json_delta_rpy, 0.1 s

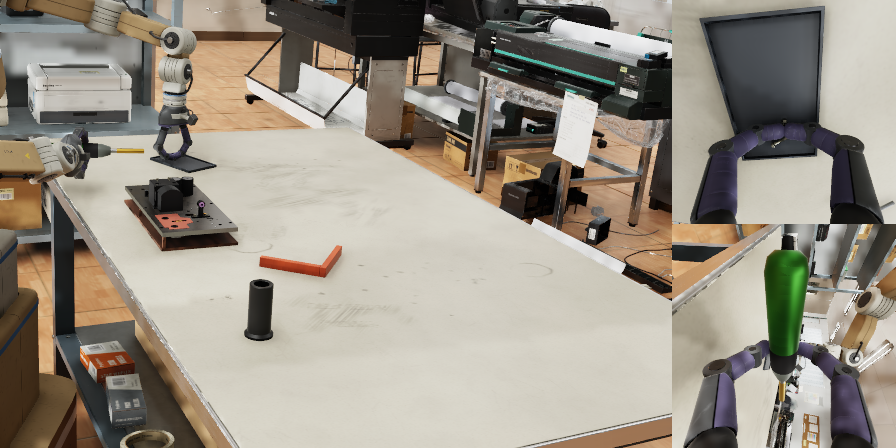R 288 117 852, 2 99 -16, -3 16 99, 27, tips 0 -22 145, 0 21 146. L 444 399 764, 0 0 -100, -65 -76 0, 0, tips 0 7 130, 0 -6 130. Base. Camera 833 -2004 1457, 2 94 -33, 100 1 8

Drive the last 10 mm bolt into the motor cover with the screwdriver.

{"right": {"grip": 0.10}, "left": {"position": {"x": 0.0, "y": 0.6, "z": 0.0}}}
